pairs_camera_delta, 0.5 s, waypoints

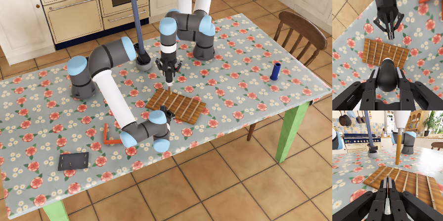R -13 -6 1754, 3 -60 80, 100 1 -4, 2. L 15 -192 1671, 3 69 72, -98 -14 17, 36. Camera 2151, -1 -68 -73

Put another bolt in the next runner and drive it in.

R: position x=+21 y=-19 z=+68 rotation rx=+3.1 ry=-3.7 rz=-3.7 grip=-2 | L: position x=-7 y=+12 z=+17 rotation rx=-0.2 ry=-2.1 rz=-1.5 grip=-9
